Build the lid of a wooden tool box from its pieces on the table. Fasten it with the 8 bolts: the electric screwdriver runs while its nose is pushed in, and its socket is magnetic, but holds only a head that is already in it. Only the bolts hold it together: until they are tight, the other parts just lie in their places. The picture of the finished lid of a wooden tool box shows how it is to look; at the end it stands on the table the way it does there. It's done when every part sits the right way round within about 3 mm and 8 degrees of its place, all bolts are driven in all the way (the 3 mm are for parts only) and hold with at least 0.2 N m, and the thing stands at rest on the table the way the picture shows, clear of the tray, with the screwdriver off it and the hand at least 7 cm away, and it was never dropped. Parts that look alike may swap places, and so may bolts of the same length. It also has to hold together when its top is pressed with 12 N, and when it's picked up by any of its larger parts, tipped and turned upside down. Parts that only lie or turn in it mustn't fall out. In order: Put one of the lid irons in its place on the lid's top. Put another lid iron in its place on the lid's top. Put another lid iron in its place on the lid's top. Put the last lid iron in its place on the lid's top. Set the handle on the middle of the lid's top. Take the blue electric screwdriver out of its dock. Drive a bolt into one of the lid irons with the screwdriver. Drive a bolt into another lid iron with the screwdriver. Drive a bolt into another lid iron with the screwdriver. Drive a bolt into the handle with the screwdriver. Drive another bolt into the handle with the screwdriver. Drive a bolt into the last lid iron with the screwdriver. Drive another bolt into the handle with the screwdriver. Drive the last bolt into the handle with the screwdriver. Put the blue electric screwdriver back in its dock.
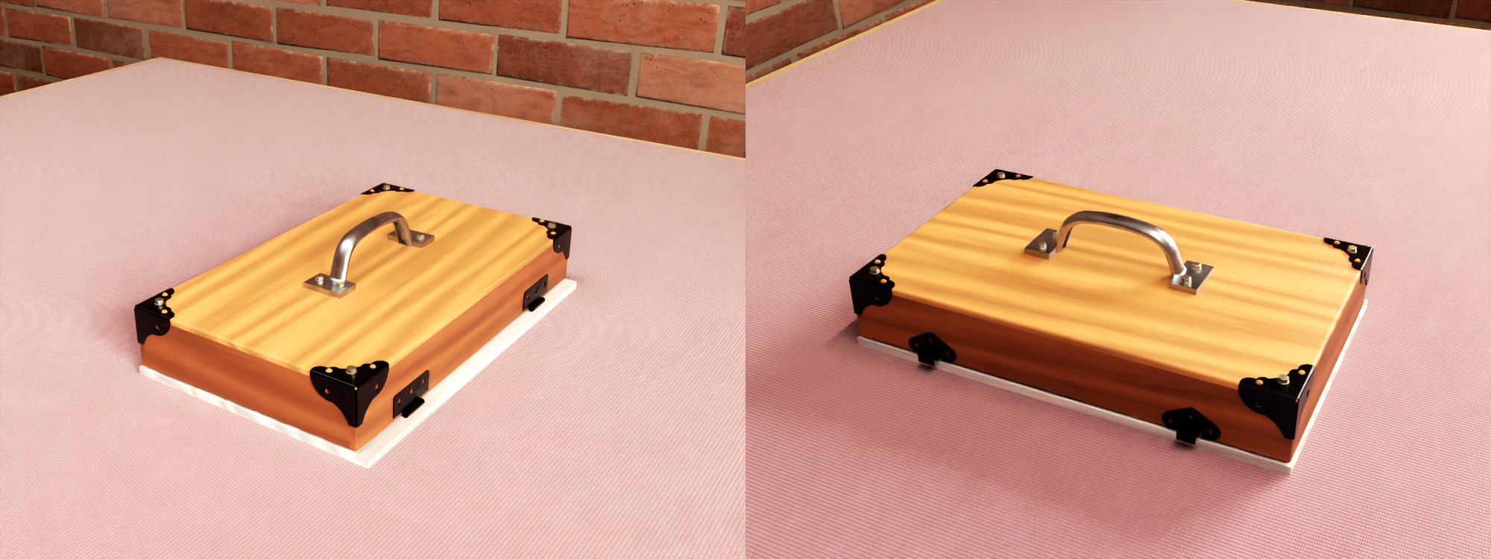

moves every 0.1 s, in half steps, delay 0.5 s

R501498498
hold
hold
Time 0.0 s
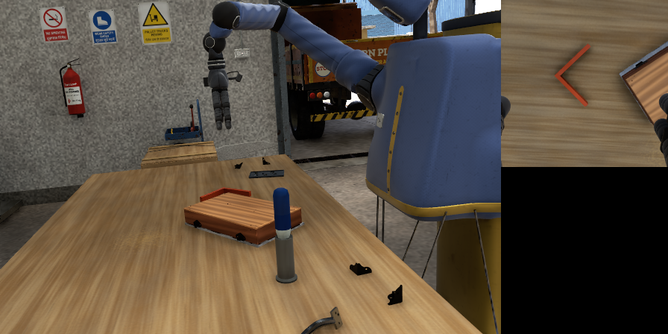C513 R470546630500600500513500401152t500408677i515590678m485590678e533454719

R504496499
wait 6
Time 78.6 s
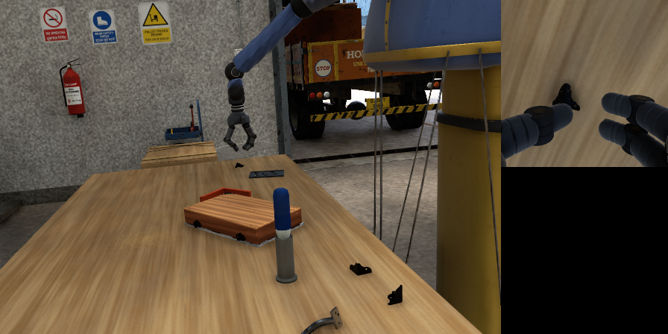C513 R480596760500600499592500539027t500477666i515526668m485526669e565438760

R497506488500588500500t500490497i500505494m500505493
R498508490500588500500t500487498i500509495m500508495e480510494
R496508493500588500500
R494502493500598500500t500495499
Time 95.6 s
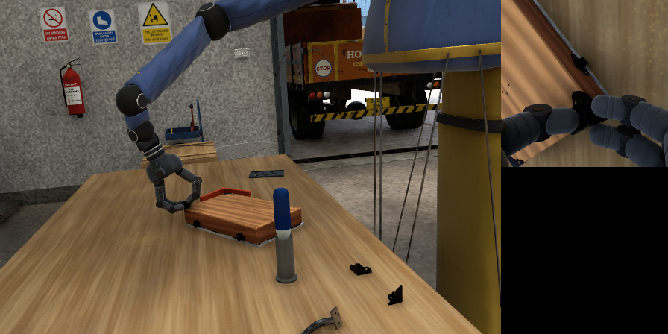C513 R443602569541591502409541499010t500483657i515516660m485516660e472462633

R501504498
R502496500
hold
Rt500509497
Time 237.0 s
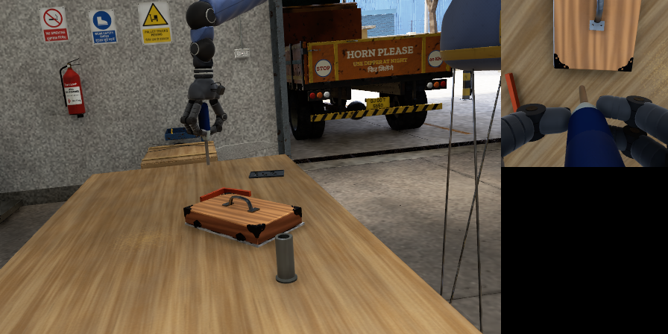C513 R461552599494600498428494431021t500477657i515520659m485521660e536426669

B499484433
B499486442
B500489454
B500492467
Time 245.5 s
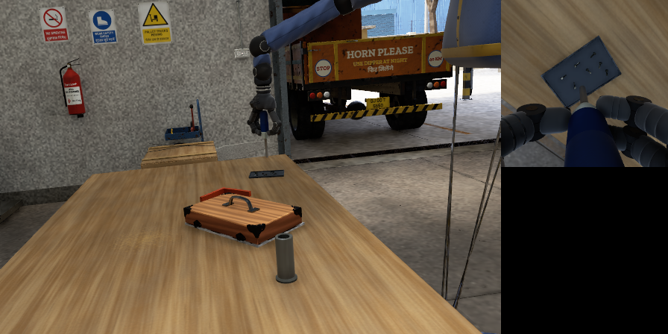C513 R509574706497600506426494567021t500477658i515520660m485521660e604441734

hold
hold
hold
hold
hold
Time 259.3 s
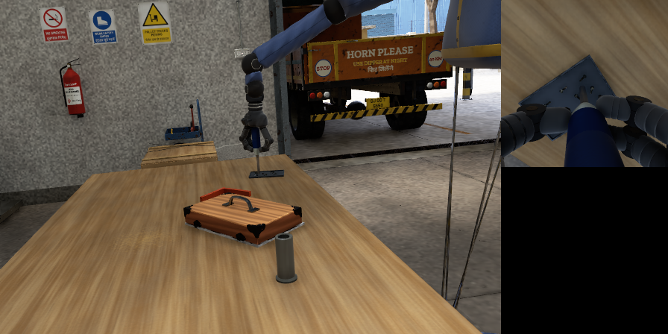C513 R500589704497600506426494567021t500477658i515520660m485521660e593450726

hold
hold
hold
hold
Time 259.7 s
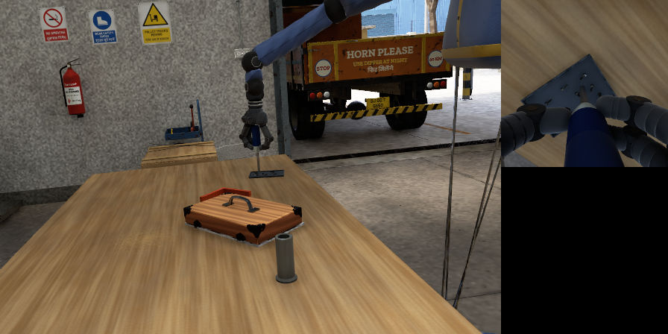C513 R500588704497600506426494567021t500477658i515520660m485521660e594449726

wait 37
R496496493
R489498486
R483500481
R482500484
R489502488
R498502492
R503502497
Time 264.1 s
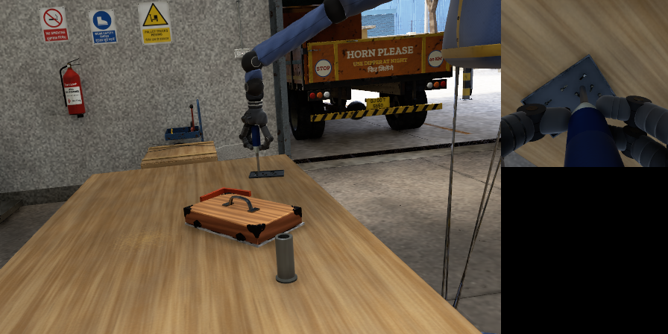C513 R499588703497600506426494567021t500477658i515520660m485521660e593449726

hold
R500496498
R493496497
R487496499
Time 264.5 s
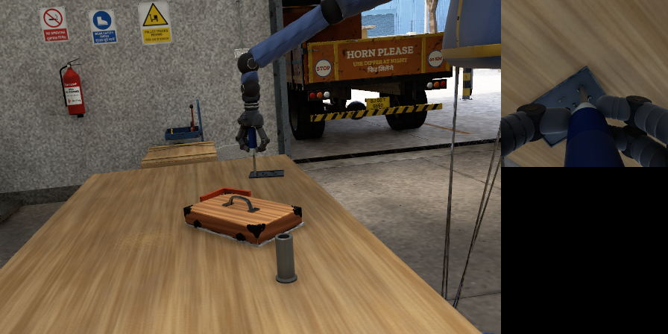C513 R496589700497600506426494567021t500477658i515520660m485521660e590451723

R484494500
R485494497
R489494498
R498490499
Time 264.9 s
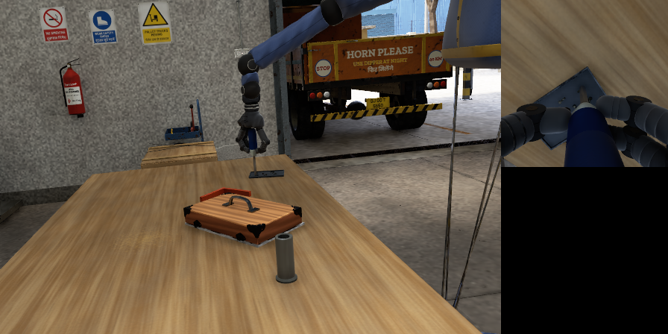C513 R496590700497600506426494567021t500477658i515520660m485521660e590451723

R504486499
R512484506e503492505
R519484512
R522486513
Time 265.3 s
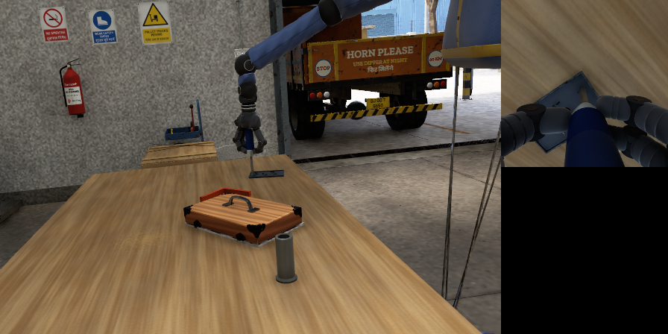C513 R492590700497600506426494567021t500477658i515520660m485521660e587452721

R519486510
R512492506
R504494501
hold
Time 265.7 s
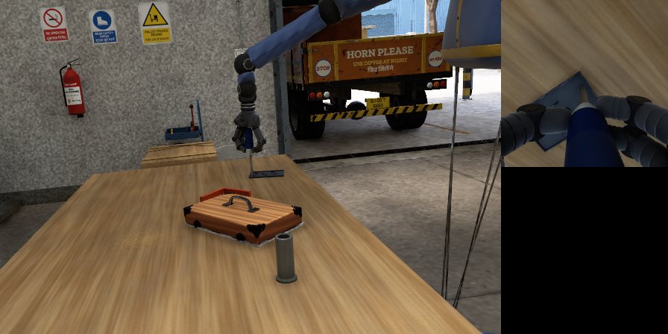C513 R493589701497600506426494567021t500477658i515520660m485521660e588451722

hold
hold
hold
hold
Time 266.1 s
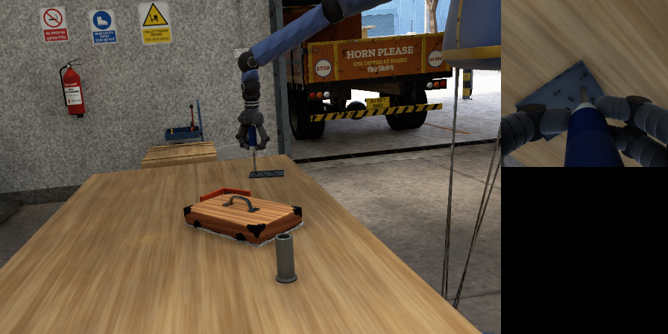C513 R496588704497600506426494567021t500477658i515520660m485521660e591449725

hold
hold
hold
hold
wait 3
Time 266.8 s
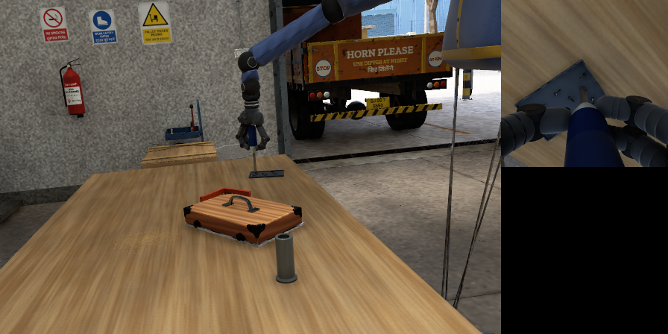C513 R496588704497600506426494567021t500477658i515520660m485521660e591449725

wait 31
R497496497
R489498496
R485504497
R487508497
R492510494
R496504491
R499500488
R499496486
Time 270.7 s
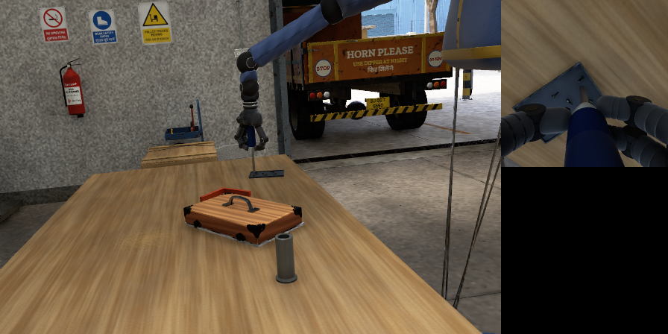C513 R494588704497600506426494567021t500477658i515520660m485521660e590450724

R502494483
R504494481
R506494482m500486494
R509494486
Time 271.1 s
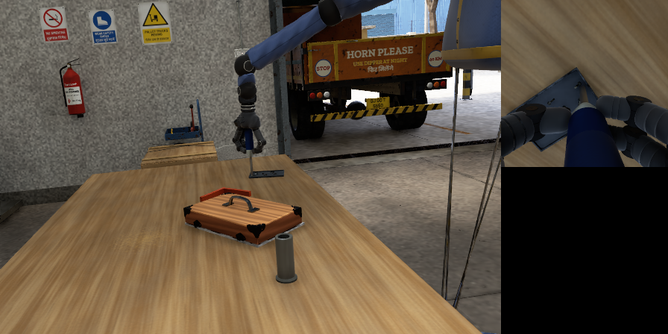C513 R492591703497600506426494567021t500477658i515520660m485521660e588452721

R511494487
R513494487e500500498
R514494489t500515491
R515494492
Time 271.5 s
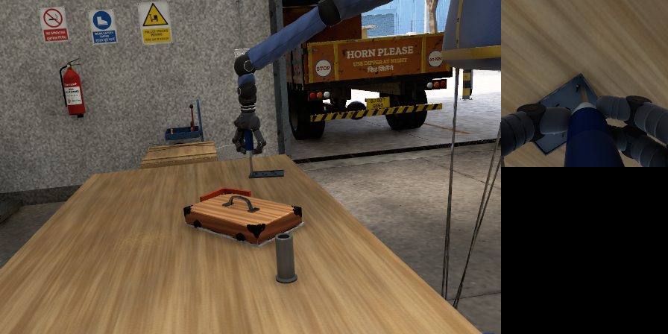C513 R492591699497600506426494567021t500477658i515520660m485521660e587452721

R517496494
R516494498498500500500t500515492
R516494500
R515494505
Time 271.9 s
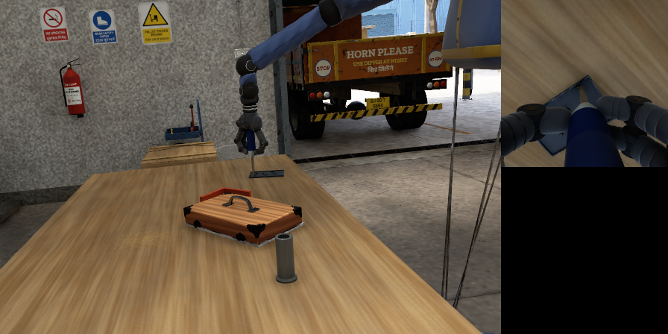C513 R494591697497600506426494567021t500477658i515520660m485521660e588452721

R513494505m500486493
R514494507
R512494507
R509494510
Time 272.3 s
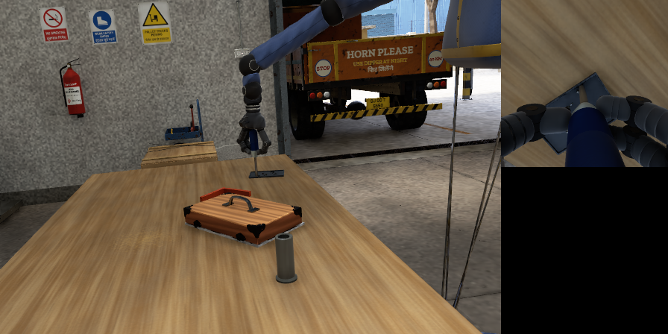C513 R498591697497600505426494567020t500478657i515520660m485521660e590452723

R507494513
R505494513
R503494512
R500494510
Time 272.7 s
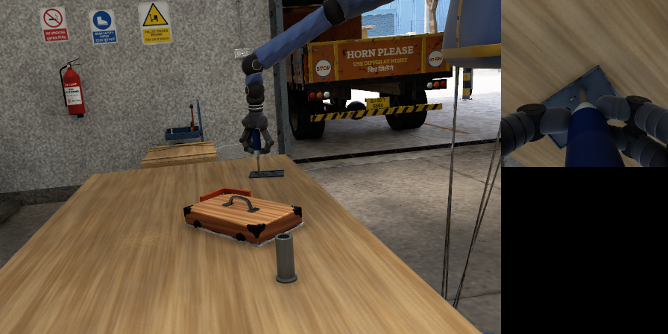C513 R500591699497600505426494567020t500478657i515520660m485521660e593452725

R499492506e490498494
R500490502
R502484501
R508482506
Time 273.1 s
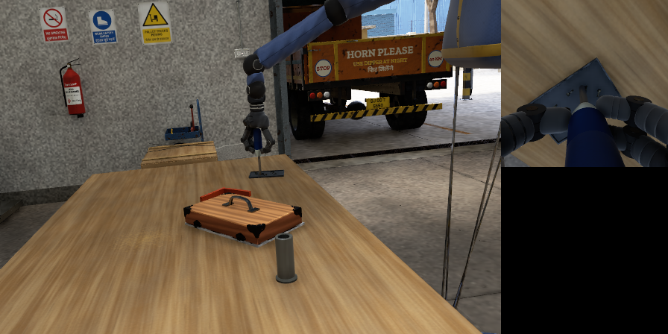C513 R501591701497600505426494567020t500478657i515520660m485521660e594451726

R507480511i500488495
R506484515
R505490513
hold
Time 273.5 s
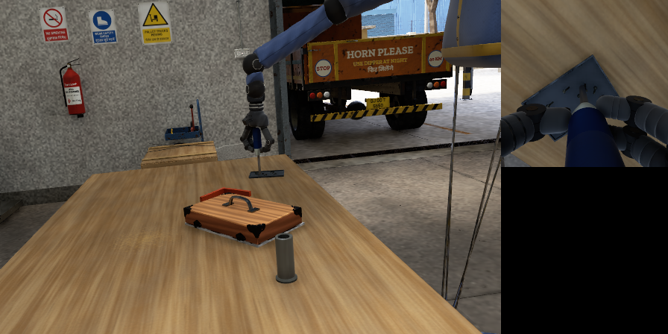C513 R501590703497600505426494567020t500478657i515520660m485521660e594450726

R502494500
R501494498502500500500
hold
hold
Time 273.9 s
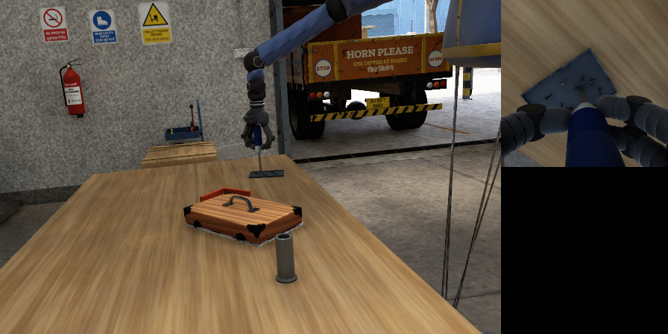C513 R502588706497600505426494567021t500478657i515520660m485521660e596449728

R501494498
hold
Ri500488494
hold
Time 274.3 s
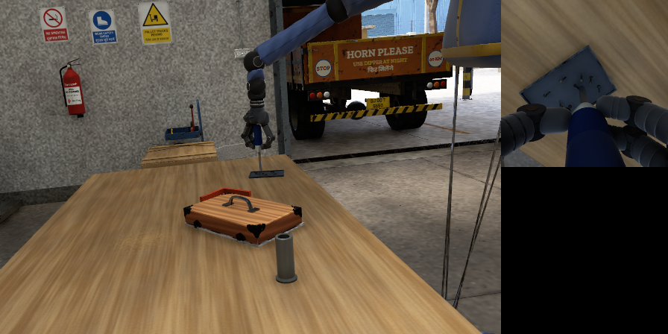C513 R502588707497600505426494567021t500478658i515520660m485521660e596449728

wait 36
R503494495
R506496488
R510496479
R511496469
R514498464
R516500461e495504497
R515500466
R509500475
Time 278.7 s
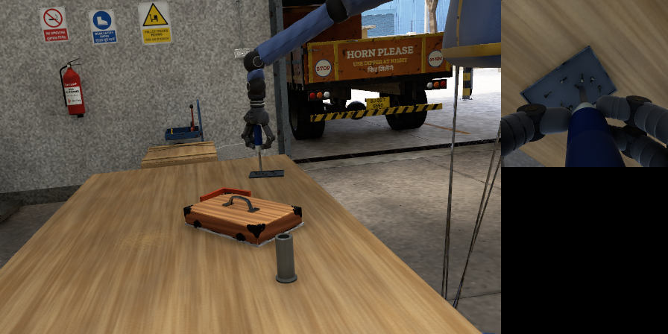C513 R502588706497600506426494567021t500478657i515520660m485521660e596449728

R506504488
R505506497
R507504503
R508498508
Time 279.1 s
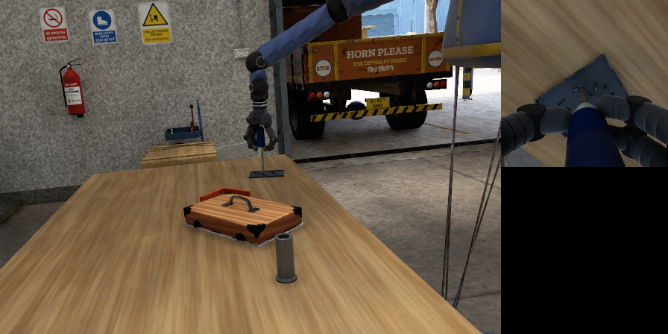C513 R505589699497600506426494567021t500478657i515520660m485521660e596450728

R507494511
R505494513
R503494512
R500494510
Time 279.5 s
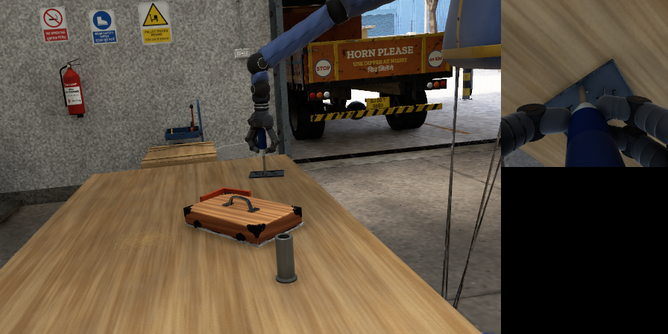C513 R506590696497600506426494567020t500478657i515520660m485521660e596451728

R500494508
R501490504
R504484501
R505480505
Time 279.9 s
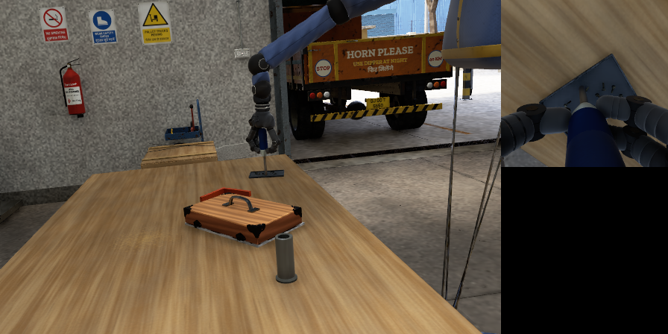C513 R507591699497600506426494567020t500478657i515520660m485521660e597451729

R505482511
R503484514
R503488514e500494502
R504492509
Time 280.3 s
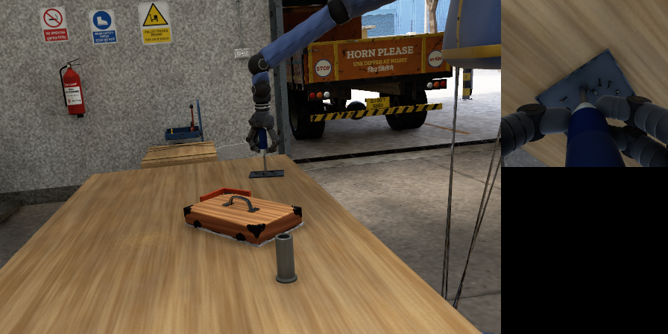C513 R507591701497600506426494567020t500478657i515520660m485521660e598451729

R502492501
hold
R501494498
hold
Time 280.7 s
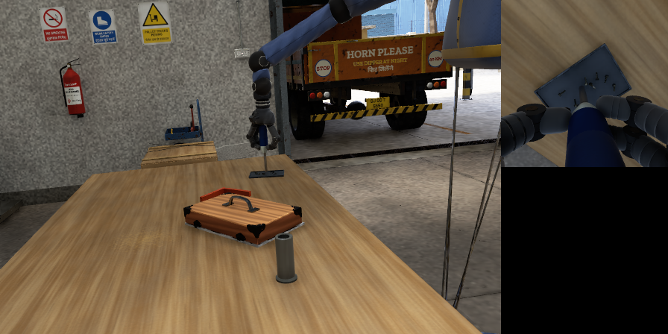C513 R507588703497600506426494567020t500478657i515520660m485521660e600449730

hold
hold
hold
hold
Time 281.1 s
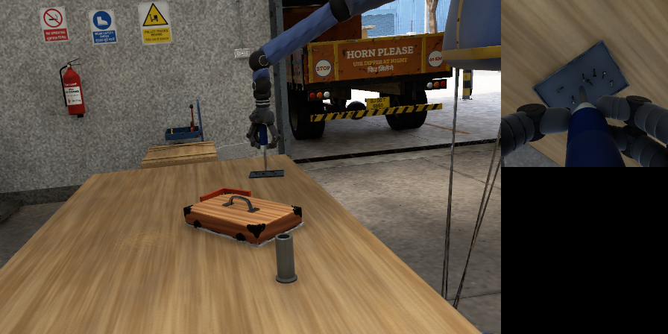C513 R508587705497600506426494567020t500478657i515520660m485521660e600448731

hold
hold
hold
Rt500515493
hold
hold
Rt500515492
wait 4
